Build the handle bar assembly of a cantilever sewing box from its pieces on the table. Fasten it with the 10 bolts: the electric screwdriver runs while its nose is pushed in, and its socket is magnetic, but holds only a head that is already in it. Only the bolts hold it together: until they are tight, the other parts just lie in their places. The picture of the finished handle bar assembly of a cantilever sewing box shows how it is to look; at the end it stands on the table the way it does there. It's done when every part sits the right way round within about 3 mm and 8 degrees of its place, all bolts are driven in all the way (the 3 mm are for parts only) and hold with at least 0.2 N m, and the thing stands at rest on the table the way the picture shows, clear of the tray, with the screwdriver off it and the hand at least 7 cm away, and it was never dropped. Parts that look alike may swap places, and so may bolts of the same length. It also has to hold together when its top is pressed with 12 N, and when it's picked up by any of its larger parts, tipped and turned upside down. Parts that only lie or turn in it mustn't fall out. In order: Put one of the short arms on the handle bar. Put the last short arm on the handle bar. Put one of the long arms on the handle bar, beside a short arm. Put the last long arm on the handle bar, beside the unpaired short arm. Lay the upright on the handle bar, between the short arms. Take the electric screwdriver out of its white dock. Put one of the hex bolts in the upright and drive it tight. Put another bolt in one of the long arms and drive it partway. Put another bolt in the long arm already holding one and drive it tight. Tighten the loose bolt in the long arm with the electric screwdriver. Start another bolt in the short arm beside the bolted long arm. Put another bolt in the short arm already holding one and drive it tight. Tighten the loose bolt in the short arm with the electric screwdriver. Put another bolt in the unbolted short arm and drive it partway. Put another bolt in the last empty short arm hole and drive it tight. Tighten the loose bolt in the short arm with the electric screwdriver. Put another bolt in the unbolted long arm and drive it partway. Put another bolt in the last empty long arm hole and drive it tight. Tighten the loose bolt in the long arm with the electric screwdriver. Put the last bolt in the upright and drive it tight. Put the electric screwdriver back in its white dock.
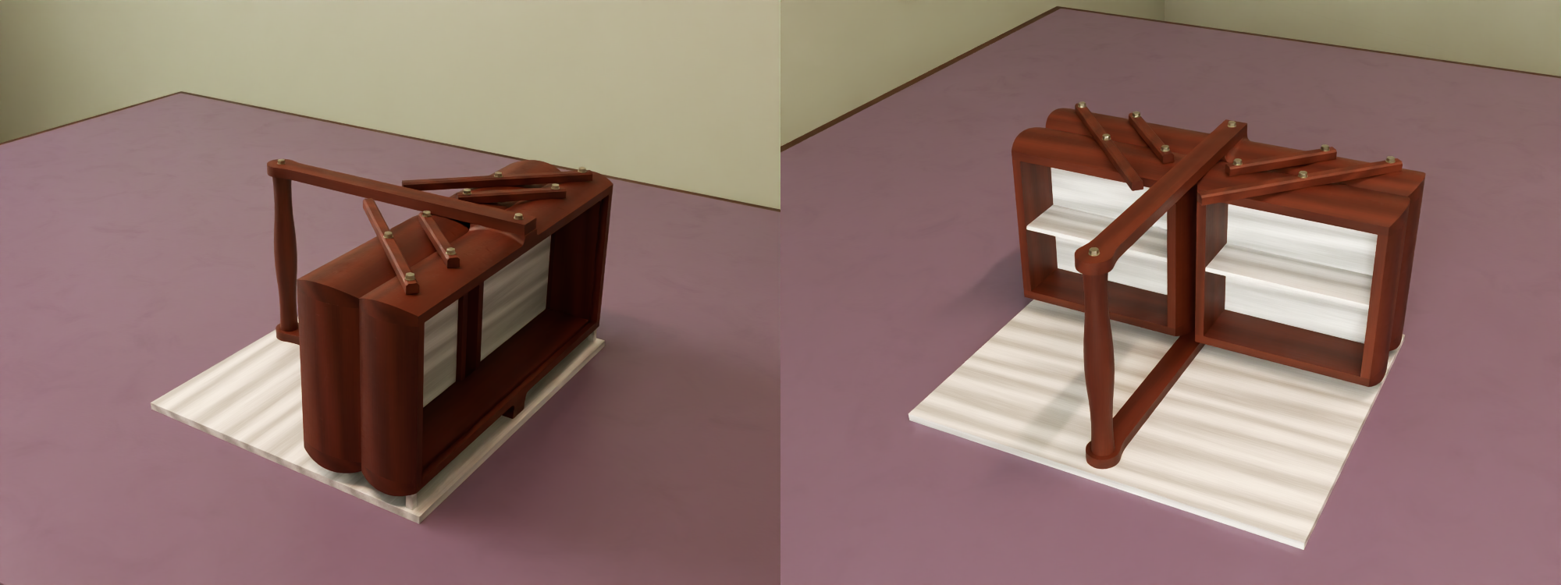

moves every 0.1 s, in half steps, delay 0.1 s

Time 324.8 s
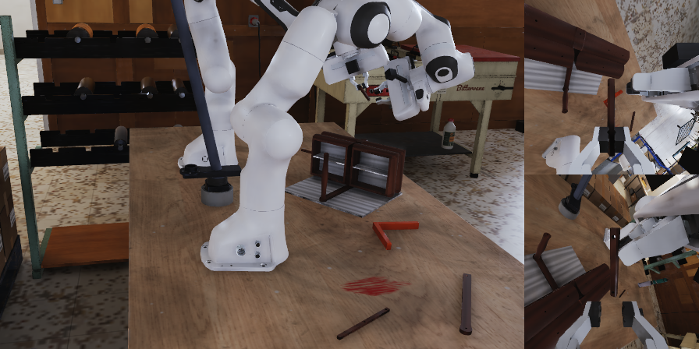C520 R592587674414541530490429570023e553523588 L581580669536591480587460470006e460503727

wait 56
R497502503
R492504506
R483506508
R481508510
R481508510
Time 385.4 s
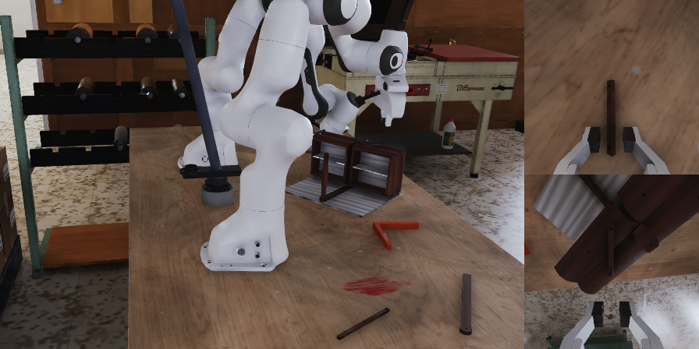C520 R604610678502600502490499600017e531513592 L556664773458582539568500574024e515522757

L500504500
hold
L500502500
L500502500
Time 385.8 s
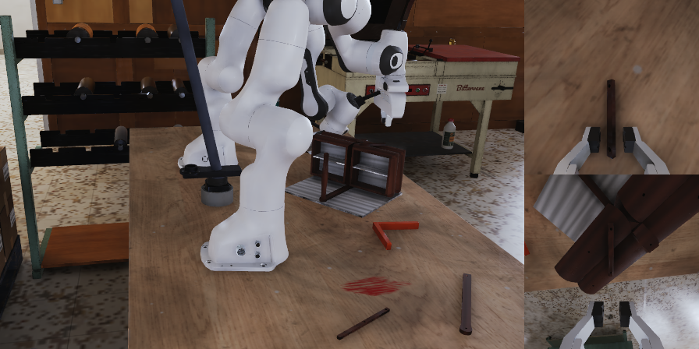C520 R604610678502600502490499600017e531513592 L556665773458582539568500574024e515522757

hold
L500502500
L500502498
hold
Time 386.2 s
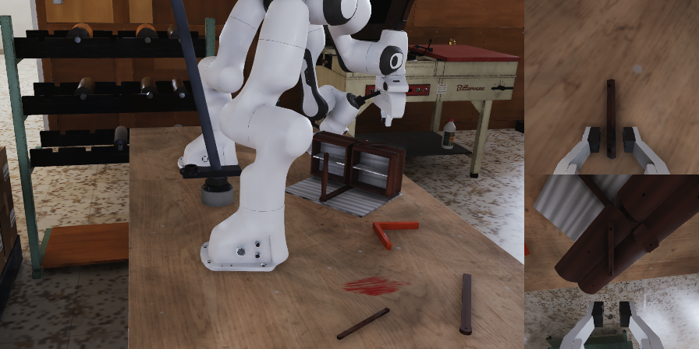C520 R604610678502600502490499600017e531513592 L556665773458582539568500574024e515523757

L500500500
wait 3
Le506498477
hold
hold
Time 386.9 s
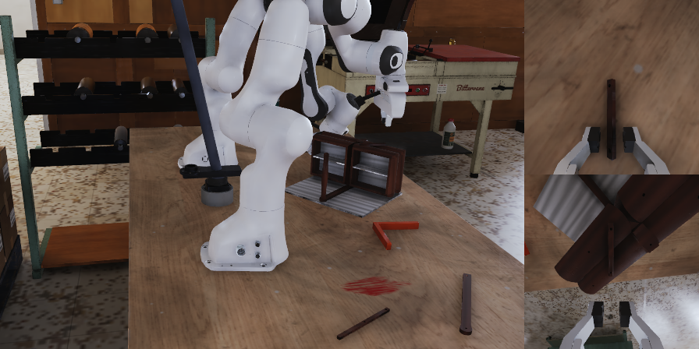C520 R604610678502600502490499600017e531513592 L556666773458582539568500574024e516523755

hold
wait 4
L500500500500500500475
hold
hold
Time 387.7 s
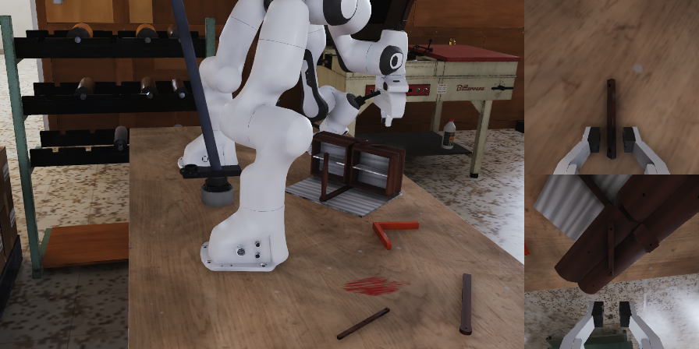C520 R604610678502600502490499600017e532513592 L556665773458582539568500574024e516522754

hold
hold
hold
hold
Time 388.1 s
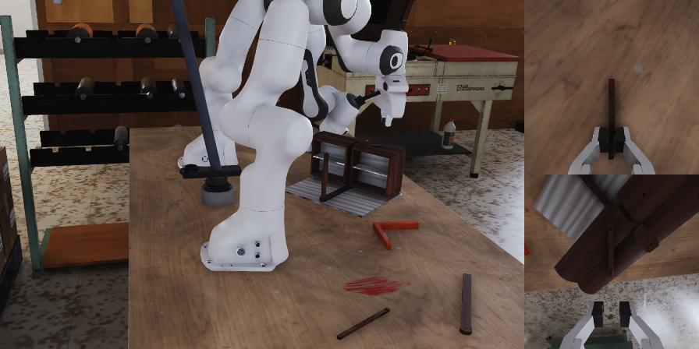C520 R604610678502600502490499600017e532513592 L556665773458582539568500574006e516522754

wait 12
L500494500
L500484500
L500468500
L500456502
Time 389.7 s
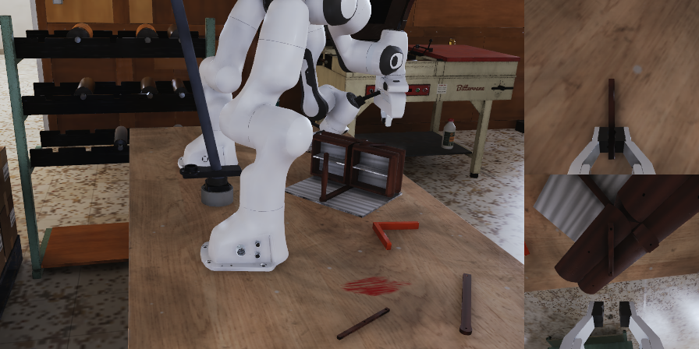C520 R604610678502600502490499600017e531513592 L556664773458582539568500574006e515521754

L501454502
L500464502
L500478500
hold
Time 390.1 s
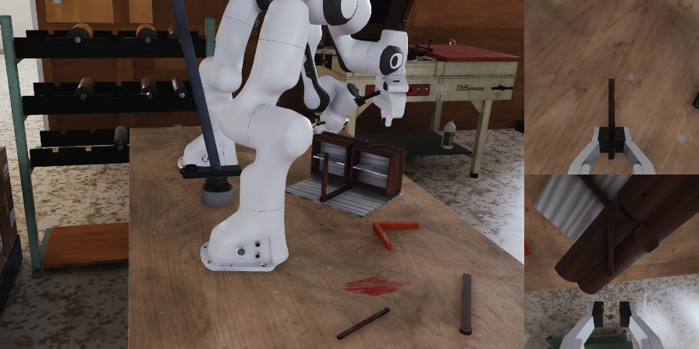C520 R604610678502600502490499600017e531513592 L556655773458582539568500573006e509516751

hold
hold
hold
hold
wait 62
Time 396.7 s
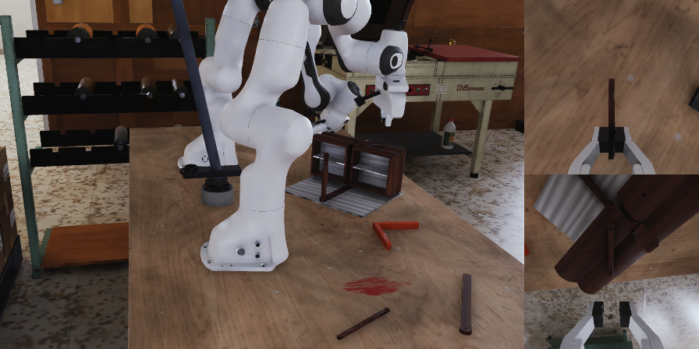C520 R604610678502600502490499600017e531513592 L556654773458582539568500574006e508516751

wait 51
L500498498
L501492494496504501500
L501482486492510500500
L504466476484518498500
L505450464478526498500
